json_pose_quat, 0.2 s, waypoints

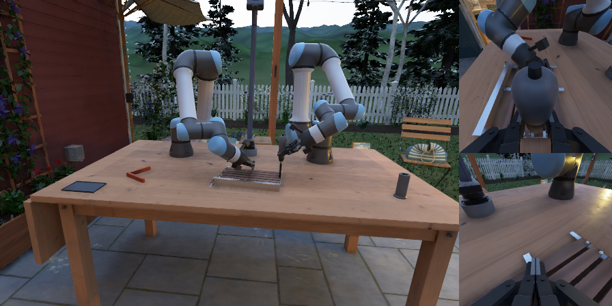R 329 23 46, -68 52 -52, 61 80 1, 0. L 401 170 138, -10 -82 -57, -99 12 0, 29. Camera 1563 51 470, -95 -11 -28, -12 99 1
{"right": {"position": [0.329, 0.023, 0.046], "rotation": [0.463, -0.277, -0.827, -0.161], "gripper": 0.000}, "left": {"position": [0.401, 0.170, 0.138], "rotation": [0.349, 0.586, -0.663, 0.307], "gripper": 0.029}}

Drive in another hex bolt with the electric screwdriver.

{"right": {"position": [0.328, 0.023, 0.043], "rotation": [0.461, -0.278, -0.828, -0.158]}, "left": {"position": [0.400, 0.169, 0.135], "rotation": [0.348, 0.586, -0.664, 0.307], "gripper": 0.000}}
